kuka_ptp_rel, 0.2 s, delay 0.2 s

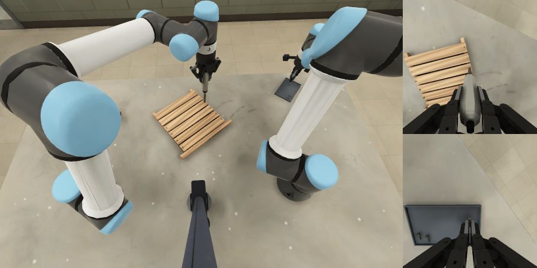R joints -26 25 108 133 90 104, 628 -549 41, 0 0 -100, 77 -64 0, 2. L joints 35 21 85 106 90 57, 498 -53 214, 0 0 -100, 38 -93 0, 27. Camera -97 -3 844, 45 -2 -89, -5 -100 0

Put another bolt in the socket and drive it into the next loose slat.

R: PTP_REL {A1 0.92, A2 -4.15, A3 1.54, A4 -2.76, A5 -2.08, A6 -0.90}
R: GRIP(0.2)
L: PTP_REL {A1 0.01, A2 0.05, A3 0.10, A4 0.15, A5 0.00, A6 0.01}
L: GRIP(16.8)
